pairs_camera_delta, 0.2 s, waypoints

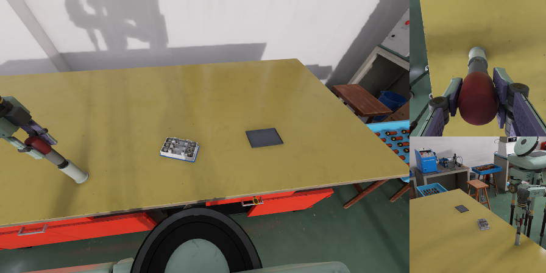R -473 30 466, 0 63 78, -12 -77 63, 36. Base. Camera 584, 0 -63 -77

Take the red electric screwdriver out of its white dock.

position x=+1 y=-43 z=-54 rotation rx=+0.5 ry=+0.1 rz=-0.2 grip=-36 | base forward=+0 left=+0 turn_left=+0.0
